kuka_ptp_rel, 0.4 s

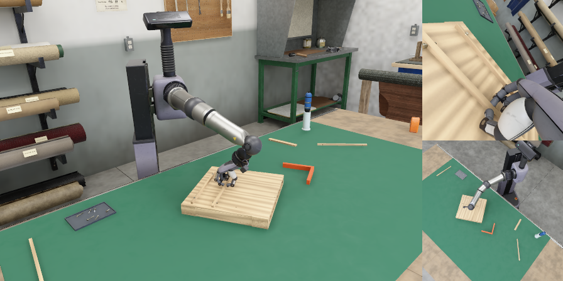R joints 129 80 12 42 -66 -105 163, 208 -622 35, 0 0 -100, -86 52 0, 0, tips 15 31 90, 16 49 90, 5 37 53, -9 36 46. Torso joints 671. Base. Camera 10 -1696 654, 13 92 -37, 99 -16 -4

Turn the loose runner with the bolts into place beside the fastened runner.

PTP_REL {A1 0.67, A2 -1.73, A3 -5.15, A4 -0.15, A5 4.28, A6 1.51, A7 -0.79}
SET_thumb({thumb_x 0.9, thumb_y 0.4, thumb_z -0.6})
